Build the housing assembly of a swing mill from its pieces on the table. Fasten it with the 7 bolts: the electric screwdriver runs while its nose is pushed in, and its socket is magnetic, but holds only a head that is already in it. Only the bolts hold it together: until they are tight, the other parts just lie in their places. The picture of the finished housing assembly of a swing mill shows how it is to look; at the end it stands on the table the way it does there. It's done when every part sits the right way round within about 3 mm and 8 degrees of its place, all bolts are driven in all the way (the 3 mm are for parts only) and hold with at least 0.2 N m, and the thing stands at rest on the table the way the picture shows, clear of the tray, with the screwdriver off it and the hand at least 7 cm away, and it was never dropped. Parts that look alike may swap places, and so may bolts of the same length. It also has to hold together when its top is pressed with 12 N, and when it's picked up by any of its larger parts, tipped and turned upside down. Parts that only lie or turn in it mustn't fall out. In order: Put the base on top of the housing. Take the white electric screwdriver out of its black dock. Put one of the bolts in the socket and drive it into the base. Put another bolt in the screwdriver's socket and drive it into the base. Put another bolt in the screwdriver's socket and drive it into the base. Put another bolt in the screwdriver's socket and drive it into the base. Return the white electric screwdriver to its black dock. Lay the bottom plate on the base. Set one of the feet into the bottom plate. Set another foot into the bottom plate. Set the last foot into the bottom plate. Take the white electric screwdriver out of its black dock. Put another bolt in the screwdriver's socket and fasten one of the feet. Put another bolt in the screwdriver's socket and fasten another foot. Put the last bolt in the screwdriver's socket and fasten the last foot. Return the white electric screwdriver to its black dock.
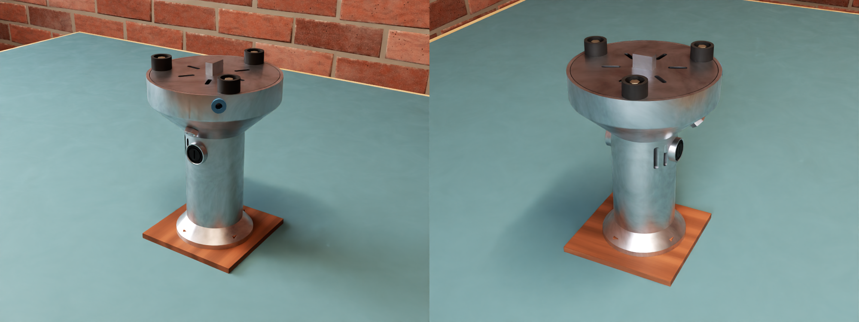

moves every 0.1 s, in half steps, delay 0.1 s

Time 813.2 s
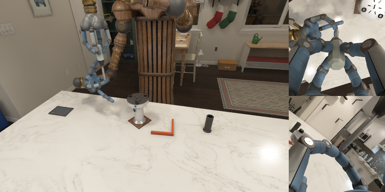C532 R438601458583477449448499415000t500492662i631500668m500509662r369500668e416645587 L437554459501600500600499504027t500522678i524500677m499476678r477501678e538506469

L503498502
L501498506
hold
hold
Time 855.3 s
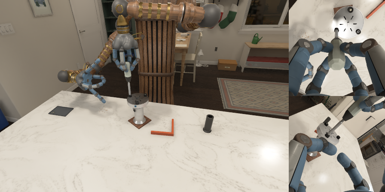C532 R433604461596508472472500404009t500486663i643500660m500514663r357500660e385625579 L474576450500600499598500481027t500522678i523499677m499476678r477500678e577518459

Lt499476486
Lt499476485
Lt499476485
Lt499476486
Lt499476486
Lt499476486
Lt499476486
Lt499476486
Lt499476486
Lt499476486
Lt499476486
Lt499476486
Lt499476486
Lt499476486
Lt499476486
Lt499476486
Lt499476486
Lt499476486
Lt499476486
Lt499476486
Lt499476486
Lt499476486
Lt499476486
Lt499476486
Lt499476486
Lt499476485
Lt499476485
Lt499476486m501533479
Lt499476486
Lt499476486
Lt499476485
Lt499476485
Lt499476485
Lt499476486i469501481
Lt499476486
Lt499476485
Lt499476485
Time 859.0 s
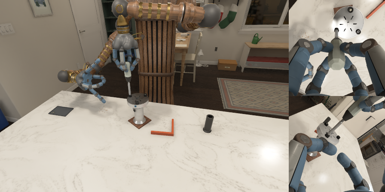C532 R433604461596508472472500404009t500486663i643500660m500514663r357500660e385625579 L474576450500600499598500481027t500522678i524500677m500476678r477500678e577518459

Lt499476485
Lt499476485m500533479
Lt499476485r530500481
Lt499476485
Lt499476485
Lt499476485
Lt499476485
Lt499476485
Lt499476485
Lt499476485
Lt499476485
Lt499476485
Lt499476485
Lt499476485
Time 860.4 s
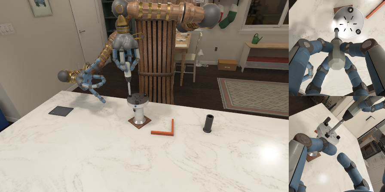C532 R433604461596508472472500404009t500486663i643500660m500514663r357500660e385625579 L474576450500600499598500481027t500522678i524500677m499476678r477500678e577518459

Lt499476485
Lt499476485
Lt499476485
Lt499476485
Lt499476485
Lt499476485
Lt499476485i469500480
Lt499476485
Lt499476485
Lt499476485
Lt499476485
Lt499476485
Lt499476485
Lt499476485
Lt499476485
Lt499476485
Lt499476485
Lt499476485
Lt499476485
Lt499476485
Lt499476485
Lt499476485
Lt499476485
Lt499476485
Lt499476486
Lt499476486
Lt499476485m501533479
Lt499476485i469501480
Lt499476485
Lt499476485
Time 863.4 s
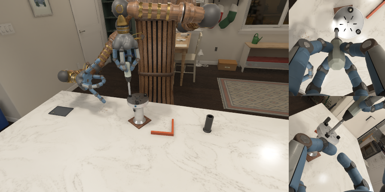C532 R433604461596508472472500404009t500486663i643500660m500514663r357500660e385625579 L474576450500600499598500481027t500522678i524499677m499476678r477500678e577518459

Lt499476485
Lt499476485
Lt499476485
Lt499476485
Lt499476485
Lt499476485
Lt499476485
Lt499476485
Lt499476485
Lt499476485
Lt499476485
Lt499476485
Lt499476485
Lt499476485
Lt499476485
Lt499476485
Lt499476485
Lt499476485
Lt499476485
Lt499476485
Lt499476485
Lt499476485
Lt499476485
Lt499476485
Lt499476485
Lt499476485
Lt499476485
Lt499476485
Lt499476485
Lt499476485
Lt499476485
Lt499476485
Lt499476485
Lt499476485
Lt499476485m500533479
Lt499476485
Lt499476485
Lt499476485
Lt498476485
Lt498476485
Lt498476485
Lt498476485
Lt498476485
Lt498476485
L502502501t498476485
L502508501t498476485
L503510502t498476486
L503510502t498476486
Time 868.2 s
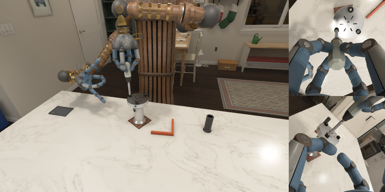C532 R433604461596508472472500404009t500486663i643500660m500514663r357500660e385625579 L473577450500600499598500481027t500522678i523499677m499476678r477500678e577519459

Lt498477486
L504510501t498477486
Lt498477486
Lt498477486i470501481
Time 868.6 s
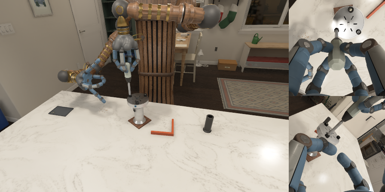C532 R433604461596508472472500404009t500486663i643500660m500514663r357500660e385625579 L473577450500600499598500481027t500522678i523499677m499476678r477501678e577519458

Lt498476486
Lt498476486r531499481
Lt498476486e485574490
L503510502t498477486
